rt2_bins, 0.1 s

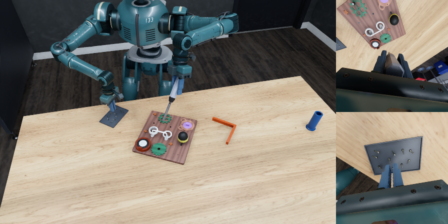R 434 -100 53, 0 0 -100, 97 -24 0, 7. L 529 262 310, 33 -4 -94, 70 68 21, 28. Base. Camera 1373 360 1044, -69 -11 -72, -15 99 -1

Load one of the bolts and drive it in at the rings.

0 128 128 128 128 128 128 236 128 120 128 136 128 106 254 128 128 128
